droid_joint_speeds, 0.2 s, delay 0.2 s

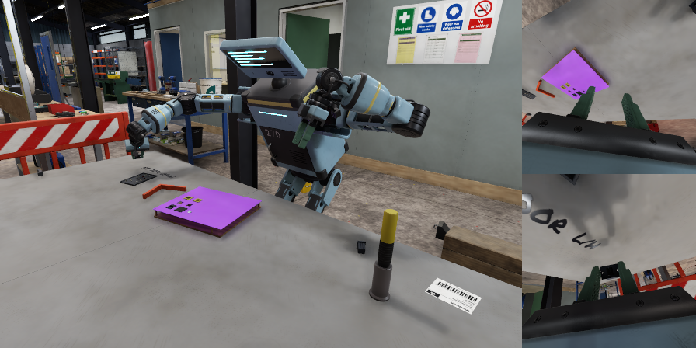R joints 126 54 -122 63 -110 87 -58, 537 -637 72, -20 -61 -77, 95 -32 0, 32. L joints 135 85 -75 125 103 -88 13, 422 359 293, 36 -22 -91, 52 86 0, 49. Torso joints 363. Base. Camera 1199 979 523, -66 -68 -32, -72 70 0

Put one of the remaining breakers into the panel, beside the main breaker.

[0.07, -0.03, 0.25, 0.27, 0.35, 0.14, 0.00, 1.00, 0.00, 0.00, 0.00, 0.00, 0.00, 0.00, 0.00, 0.55, -0.001, 0.000, 0.000, 0.00]
